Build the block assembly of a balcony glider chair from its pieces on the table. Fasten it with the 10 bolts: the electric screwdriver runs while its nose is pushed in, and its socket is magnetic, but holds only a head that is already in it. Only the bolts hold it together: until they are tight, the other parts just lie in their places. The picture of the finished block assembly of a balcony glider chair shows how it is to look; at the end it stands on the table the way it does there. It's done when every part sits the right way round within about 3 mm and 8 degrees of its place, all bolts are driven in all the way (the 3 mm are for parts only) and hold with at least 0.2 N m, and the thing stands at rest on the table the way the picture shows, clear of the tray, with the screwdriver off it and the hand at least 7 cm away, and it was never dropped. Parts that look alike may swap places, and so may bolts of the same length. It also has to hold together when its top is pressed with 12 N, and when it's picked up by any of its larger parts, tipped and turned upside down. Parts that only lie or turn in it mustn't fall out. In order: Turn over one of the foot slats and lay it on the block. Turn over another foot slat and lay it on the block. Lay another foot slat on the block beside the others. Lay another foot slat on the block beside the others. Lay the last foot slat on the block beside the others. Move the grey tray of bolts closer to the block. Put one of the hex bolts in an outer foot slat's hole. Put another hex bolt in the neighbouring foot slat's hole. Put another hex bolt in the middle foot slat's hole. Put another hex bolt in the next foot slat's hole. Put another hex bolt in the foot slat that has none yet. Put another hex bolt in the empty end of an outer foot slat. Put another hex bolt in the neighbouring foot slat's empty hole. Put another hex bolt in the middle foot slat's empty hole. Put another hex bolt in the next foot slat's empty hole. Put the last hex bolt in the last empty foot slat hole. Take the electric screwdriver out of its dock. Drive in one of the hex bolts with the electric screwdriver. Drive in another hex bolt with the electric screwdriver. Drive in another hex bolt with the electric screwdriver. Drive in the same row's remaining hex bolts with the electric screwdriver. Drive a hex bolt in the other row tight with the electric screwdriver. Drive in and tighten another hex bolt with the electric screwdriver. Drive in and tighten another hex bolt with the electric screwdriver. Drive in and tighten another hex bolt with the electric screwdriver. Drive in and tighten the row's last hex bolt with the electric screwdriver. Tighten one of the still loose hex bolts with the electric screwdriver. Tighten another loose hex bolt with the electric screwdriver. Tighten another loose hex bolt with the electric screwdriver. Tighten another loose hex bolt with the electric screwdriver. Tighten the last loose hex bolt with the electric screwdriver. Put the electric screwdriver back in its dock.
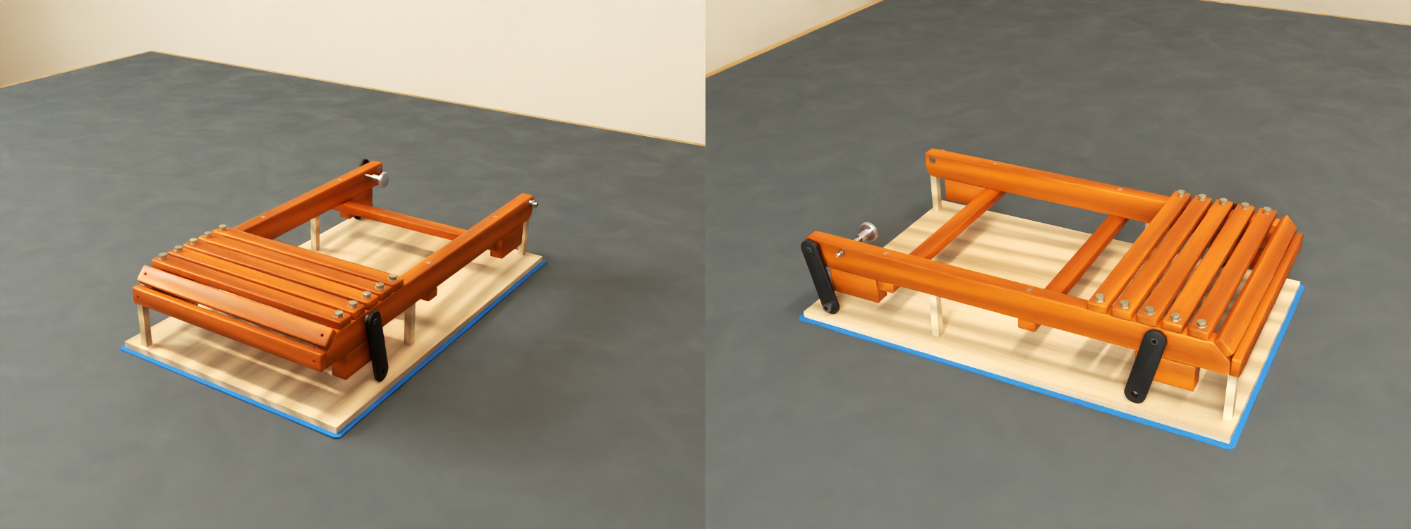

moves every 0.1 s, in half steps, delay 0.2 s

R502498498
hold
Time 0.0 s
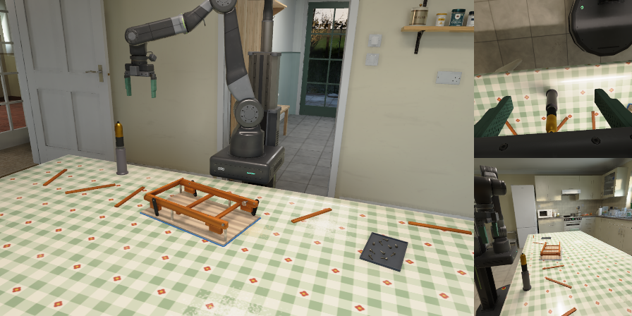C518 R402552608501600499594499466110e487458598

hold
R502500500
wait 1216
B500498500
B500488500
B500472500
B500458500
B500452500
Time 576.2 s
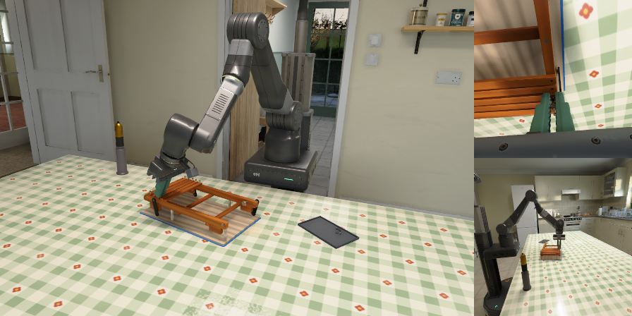C518 R445607487466591524445501417006e509489519

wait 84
R502498502500500500514
R502498502500500500507
hold
hold
hold
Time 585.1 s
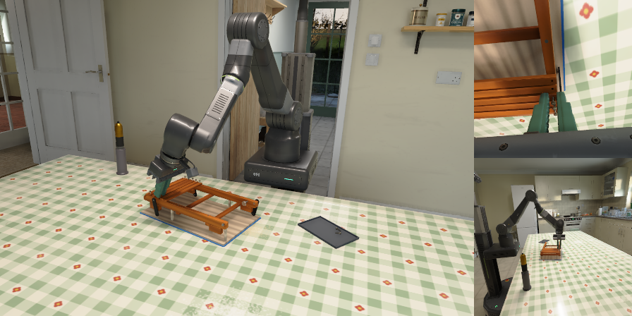C518 R445607488466591524445501417020e509489519

hold
R502496500
R506486497
R513474493500498500500
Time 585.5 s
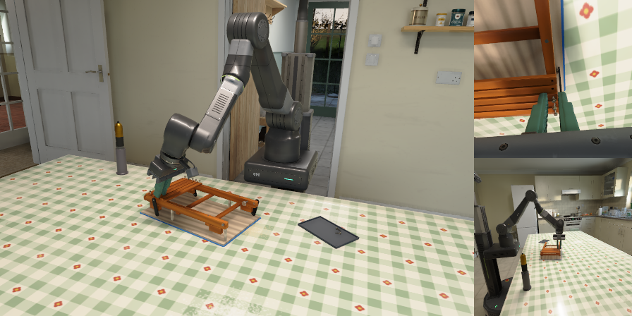C518 R445607488466591524445501417013e509489519

R527464491504490498500
R539462490507484495500
R545470491511476491500
R549482493515470492500
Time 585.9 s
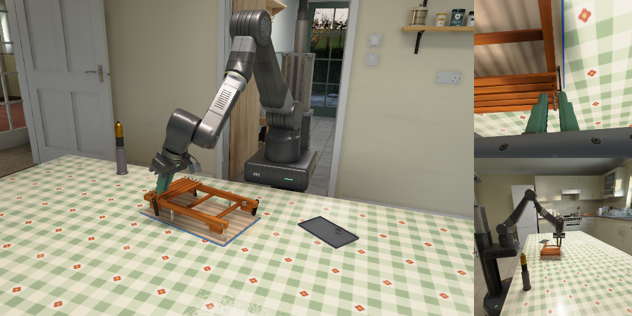C518 R449602486466591524449503414013e514485521

R551488494515468492500
R551488494515468492500
R549488493517468492500
R549492495517468494500
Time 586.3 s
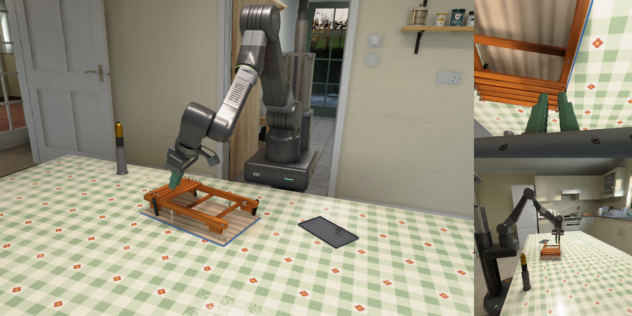C518 R459598484466590526469515406013e520482521

R549496497515468494500
R551498498515468492500
R551498496517468492500
R551500494517470492500
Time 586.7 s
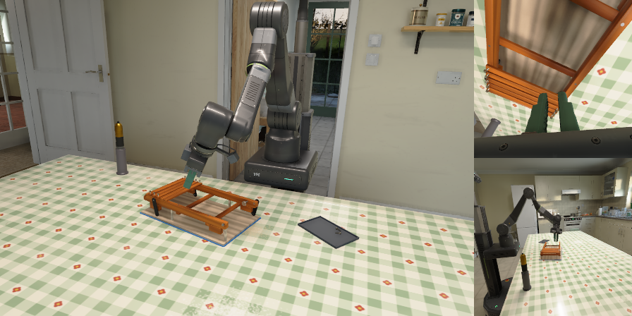C518 R468597482464589528491526404013e525481521

R551502494517470492500
R549502493517468492500
R549500495517468492500
R549500495517468492497
